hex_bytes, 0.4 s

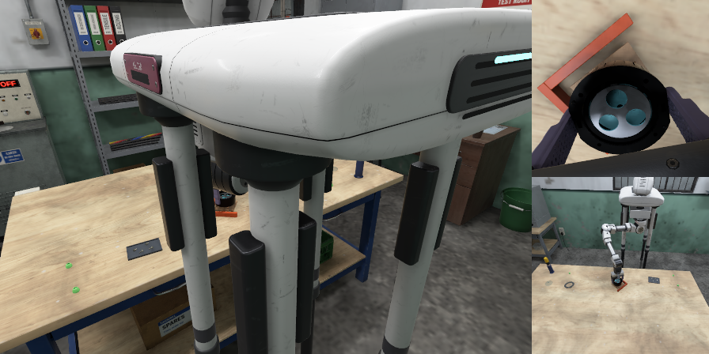R -192 621 1147, 0 100 0, 52 0 85, 89. Base. Camera 678, -1 42 91, 100 2 0

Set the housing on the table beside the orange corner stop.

82C76186180080080048F800800800
